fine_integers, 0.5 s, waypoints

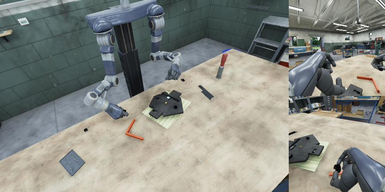R 443 -312 134, -20 57 -80, 97 23 -8, 11, tips 17 28 106, 18 64 108, 6 45 65, -10 42 58, -21 41 52. L 454 28 234, 21 -78 -59, -78 22 -58, 21, tips 17 -21 106, 17 -72 107, 6 -44 74, -10 -40 66, -22 -39 60. Base. Camera 1070 -433 829, -67 30 -68, 50 86 -12
44348,-31172,13409,-16076,-19814,-4497,1101,1743,2844,10614,1753,6428,10786,629,4462,6451,-975,4183,5775,-2123,4120,5193,45385,2771,23443,12925,-22689,12930,2128,1679,-2148,10612,1711,-7199,10708,625,-4354,7426,-992,-4049,6581,-2152,-3866,5959,0,0,0

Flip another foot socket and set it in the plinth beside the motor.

44949,-20594,17172,-15395,-13435,-6838,748,1716,2933,10503,1860,6021,10643,630,4471,6453,-982,4194,5768,-2100,4123,5179,46028,-4168,22220,6936,-22369,14763,2104,1673,-2210,10612,1709,-7204,10703,628,-4358,7357,-1004,-4085,6555,-2145,-3865,5966,0,0,0
